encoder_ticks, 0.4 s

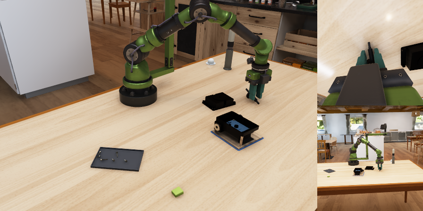R joints -27 49 27 81 -39 62 63, 366 366 28, 0 6 -100, -36 -93 -5, 26. Camera 875 -647 553, -66 58 -48, 66 75 0
1741,2610,2354,2964,1603,2755,2761,26

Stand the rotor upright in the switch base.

1783,2626,2392,2902,1642,2864,2650,32
